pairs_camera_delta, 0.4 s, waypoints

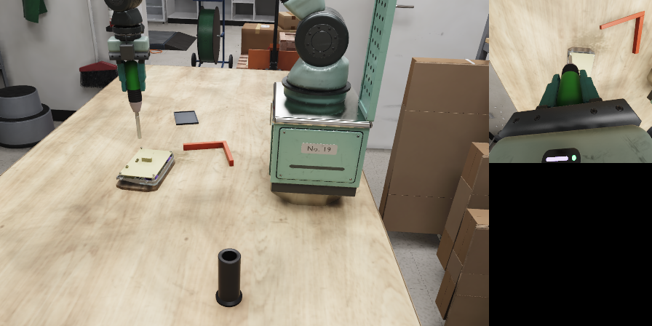R -291 -203 1078, -2 88 47, 99 -4 10, 36. Camera 563, 3 -88 -47

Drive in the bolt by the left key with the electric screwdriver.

position x=+2 y=+7 z=+4 grip=-10
